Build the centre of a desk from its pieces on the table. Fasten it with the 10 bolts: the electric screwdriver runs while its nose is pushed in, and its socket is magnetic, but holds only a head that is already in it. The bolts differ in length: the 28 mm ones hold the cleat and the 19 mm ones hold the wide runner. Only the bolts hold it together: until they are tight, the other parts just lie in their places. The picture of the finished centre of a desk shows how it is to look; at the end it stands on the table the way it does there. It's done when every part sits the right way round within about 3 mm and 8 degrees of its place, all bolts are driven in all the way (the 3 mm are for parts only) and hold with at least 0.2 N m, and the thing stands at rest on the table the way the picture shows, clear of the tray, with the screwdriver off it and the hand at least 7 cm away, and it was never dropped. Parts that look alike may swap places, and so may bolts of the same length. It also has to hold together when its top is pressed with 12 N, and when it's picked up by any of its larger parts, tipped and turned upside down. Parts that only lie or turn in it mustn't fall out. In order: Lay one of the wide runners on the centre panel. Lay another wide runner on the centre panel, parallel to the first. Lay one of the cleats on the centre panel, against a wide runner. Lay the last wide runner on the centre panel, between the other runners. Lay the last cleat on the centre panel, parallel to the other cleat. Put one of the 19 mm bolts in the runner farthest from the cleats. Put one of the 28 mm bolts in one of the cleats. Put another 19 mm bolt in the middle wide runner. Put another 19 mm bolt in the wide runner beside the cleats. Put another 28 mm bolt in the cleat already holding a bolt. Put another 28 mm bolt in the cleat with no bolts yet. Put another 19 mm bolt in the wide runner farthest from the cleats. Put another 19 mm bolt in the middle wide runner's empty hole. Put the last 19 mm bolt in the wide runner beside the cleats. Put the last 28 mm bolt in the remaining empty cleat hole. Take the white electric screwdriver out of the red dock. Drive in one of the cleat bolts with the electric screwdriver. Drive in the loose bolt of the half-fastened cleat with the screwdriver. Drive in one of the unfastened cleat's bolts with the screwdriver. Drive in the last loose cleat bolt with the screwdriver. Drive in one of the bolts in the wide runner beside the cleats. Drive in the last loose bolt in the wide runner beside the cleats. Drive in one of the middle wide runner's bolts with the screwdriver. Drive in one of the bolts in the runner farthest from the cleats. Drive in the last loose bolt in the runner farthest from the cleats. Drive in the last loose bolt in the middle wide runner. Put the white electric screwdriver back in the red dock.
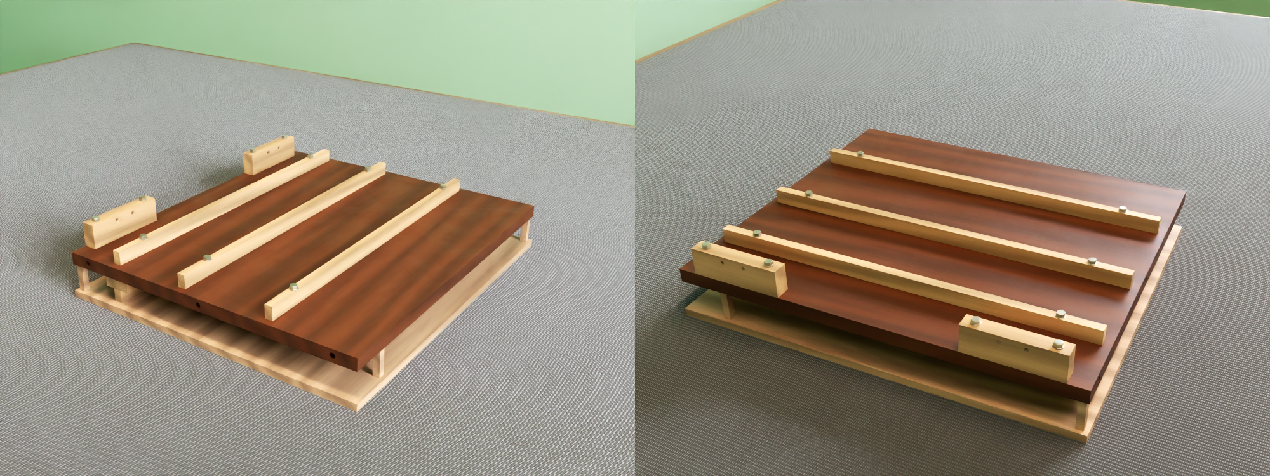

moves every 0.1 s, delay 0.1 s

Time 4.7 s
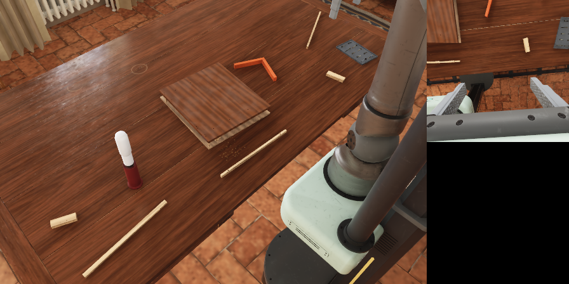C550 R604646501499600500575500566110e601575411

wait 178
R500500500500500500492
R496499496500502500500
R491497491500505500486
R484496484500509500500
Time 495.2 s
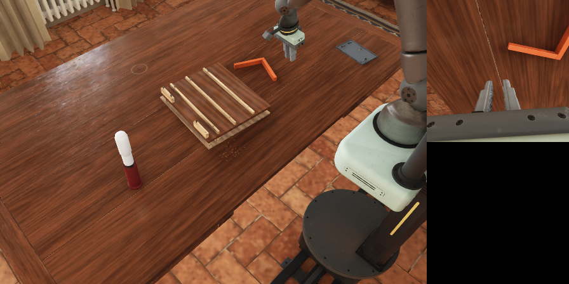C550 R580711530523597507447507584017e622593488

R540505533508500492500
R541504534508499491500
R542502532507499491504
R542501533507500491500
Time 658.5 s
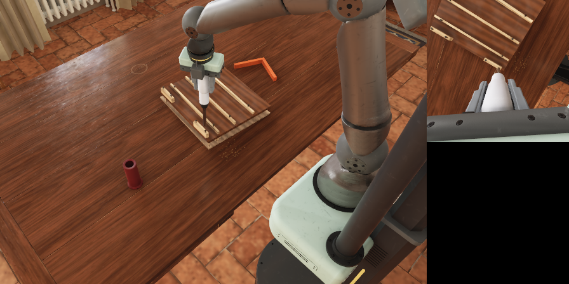C550 R498677450504599512595501467035e566579402

R500500500
hold
hold
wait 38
R501502499
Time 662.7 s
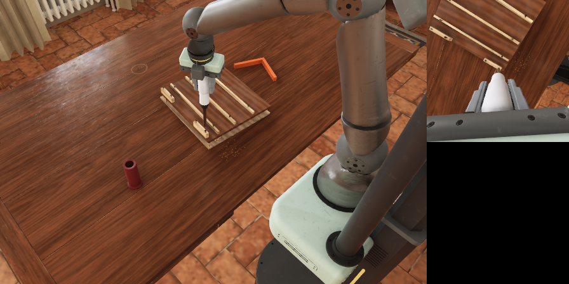C550 R498678450504599512595501467035e565579402

R501506498
R501508498
R500507499
R500505500
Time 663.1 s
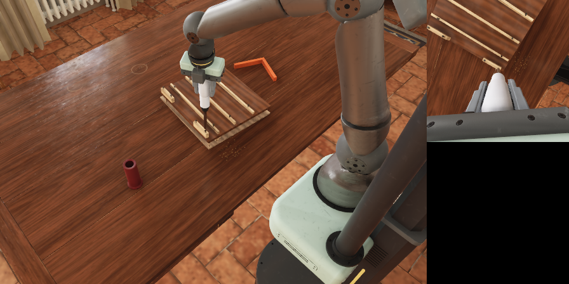C550 R498681450504599512595501467035e564579403

R500503500
hold
R500500499
hold
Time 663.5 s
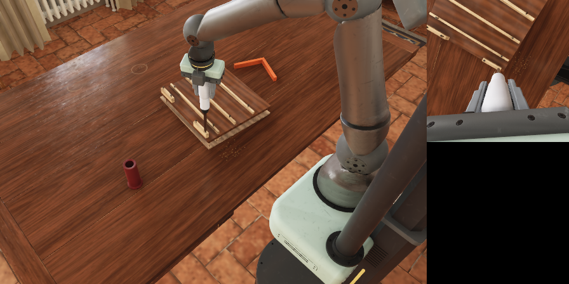C550 R498682450504599512595501467035e564580403

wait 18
R500498500
R499497501
hold
R500499500
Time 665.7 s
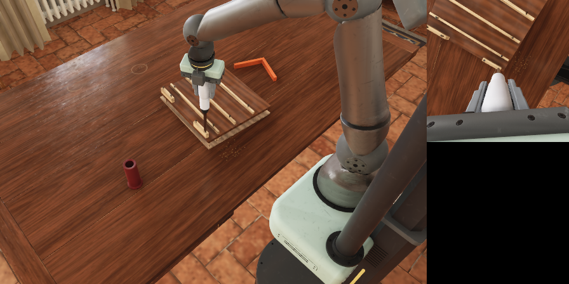C550 R498682450504599512595501467035e564580403

hold
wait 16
R500501500
R500504500
R500505500
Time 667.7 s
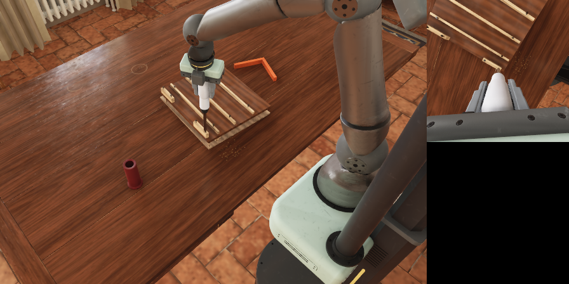C550 R498682450504599512595501467035e564580403

R500506500
R500507500
hold
hold
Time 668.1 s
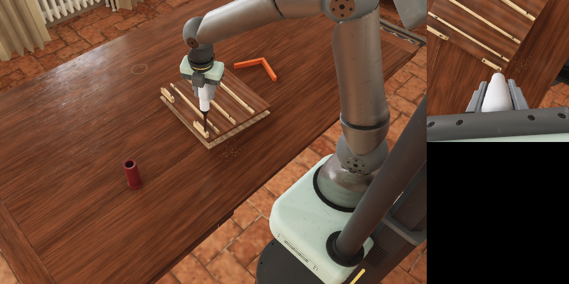C550 R498684450504599512595500467035e563580403

R500504499
R500505500
R500505500
R500505500
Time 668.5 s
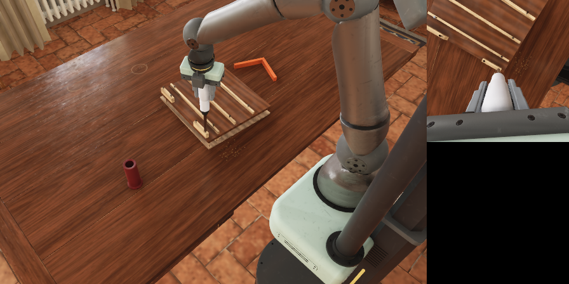C550 R498684450504599513595500467035e563580403

R500505500
R500505500
R500506500
hold
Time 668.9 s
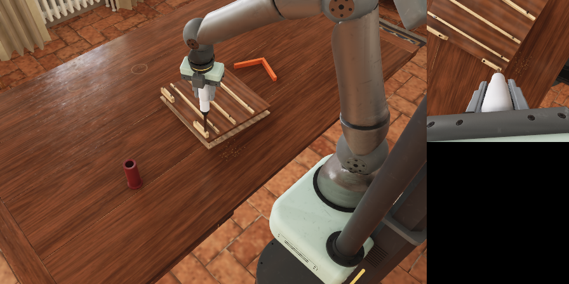C550 R498685450504599512595500467035e563580404

hold
hold
hold
R500506500
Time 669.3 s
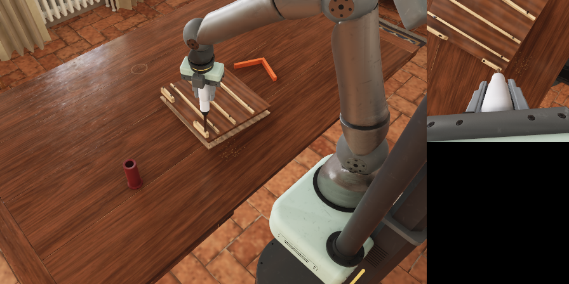C550 R498685450504599512595500467035e563580404

hold
hold
R500506500
hold
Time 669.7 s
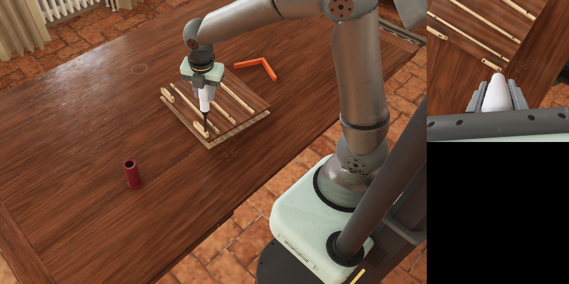C550 R498685450504599512595500467035e563580404

R500507500
hold
R500506500
hold
